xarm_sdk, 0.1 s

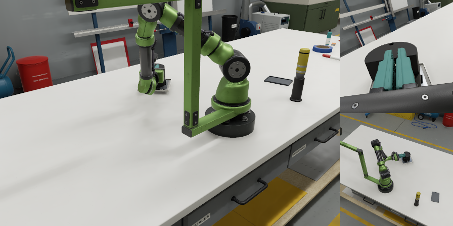R 422 -9 867, 69 -72 -2, -72 -69 0, 8. Camera -573 751 1269, 69 -58 -44, -65 -76 -2
arm.set_servo_cartesian([421.5, -8.9, 866.5, -169.7, -89.1, -56.4])
arm.set_gripper_position(70)

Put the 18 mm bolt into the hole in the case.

arm.set_servo_cartesian([420.9, -9.7, 864.0, -168.4, -89.1, -57.7])
arm.set_gripper_position(2)
